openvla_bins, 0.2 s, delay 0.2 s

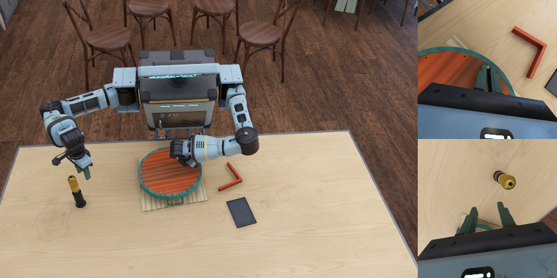R -524 144 1588, -3 69 72, -77 -47 43, 44. L -65 115 1850, 35 32 88, 70 53 -47, 6. Base. Camera 1495, 3 -70 -71

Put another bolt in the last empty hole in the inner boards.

128 128 128 128 128 128 103 128 128 128 128 128 128 49 128 128 128
